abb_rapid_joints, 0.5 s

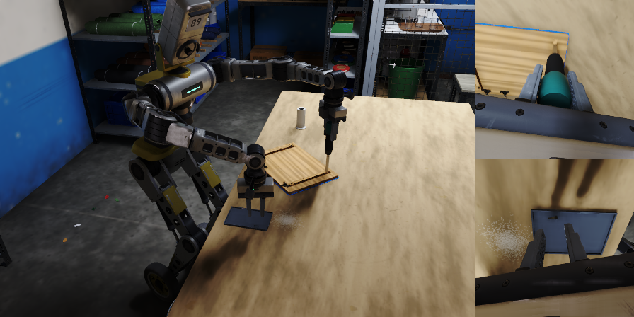R joints 101 30 -121 72 -72 70 -90, 542 -213 57, 0 0 -100, -81 -59 0, 30. L joints 96 17 -87 43 91 -98 -98, 602 185 181, 0 0 -100, 83 -55 0, 36. Torso joints 325. Base. Camera 1148 -1082 888, -53 68 -51, 80 59 -4
T_ROB_R: MoveAbsJ [101.5,30.4,-121.3,72.3,-71.5,69.6,-90.1], vmax, fine, tool0;
T_ROB_R: g_MoveTo 29.7;
T_ROB_L: MoveAbsJ [96.2,17.5,-87.0,43.1,90.9,-97.8,-97.8], vmax, fine, tool0;
T_ROB_L: g_MoveTo 35.7;
Set_torso [324.5];
Set_base [0.0,0.0,0.0];

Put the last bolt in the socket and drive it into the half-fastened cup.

T_ROB_R: MoveAbsJ [99.1,29.6,-121.3,70.3,-72.1,68.1,-91.4], vmax, fine, tool0;
T_ROB_L: MoveAbsJ [95.6,17.4,-87.1,42.8,90.9,-97.4,-98.0], vmax, fine, tool0;
T_ROB_L: g_MoveTo 25.8;
Set_base [0.0,0.1,0.0];
